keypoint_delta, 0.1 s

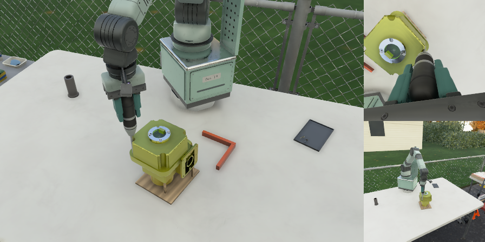R -142 519 648, 0 100 1, -91 0 -42, 35. Camera 810, 0 65 76, 100 0 0

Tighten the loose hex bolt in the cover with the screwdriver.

R500503501468500483532500513
